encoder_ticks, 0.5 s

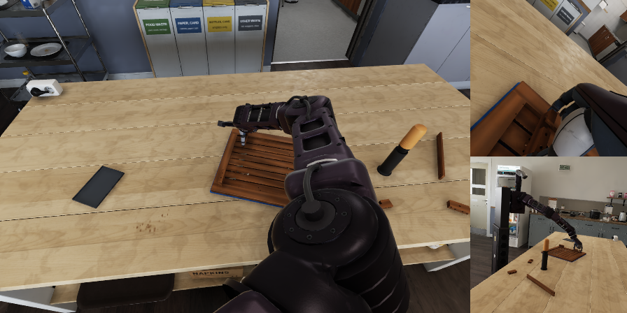R joints 53 64 -86 56 48 -43 86, 465 -570 800, 0 1 -100, 44 -90 -1, 39, tips 13 4 104, 12 73 105, 5 38 53, -9 36 47, -18 35 42. Torso joints 710. Base. Head -51 50. Camera 99 -63 1427, 41 -50 -77, -77 -63 0
2648,2773,1067,2690,2592,1555,3027,39,13,4,104,12,73,105,5,38,53,-9,36,47,-18,35,42,710,0,0,2048,1471,2617

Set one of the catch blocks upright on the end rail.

2641,2760,1065,2679,2570,1560,3042,24,14,20,104,13,58,104,5,37,53,-9,35,47,-18,34,43,710,0,0,2048,1471,2617
